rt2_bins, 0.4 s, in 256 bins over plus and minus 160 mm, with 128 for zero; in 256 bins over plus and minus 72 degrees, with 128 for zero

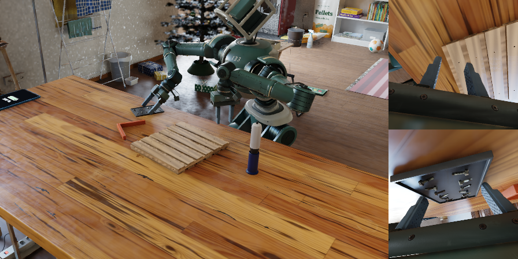R 479 -172 776, 71 4 -70, -5 100 0, 96. L 287 298 893, -2 0 -100, 99 -12 -2, 42. Base. Camera 965 1601 1592, -34 -82 -45, -93 38 2

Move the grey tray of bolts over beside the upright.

0 129 128 126 128 128 128 5 128 128 128 128 128 128 157 128 128 128
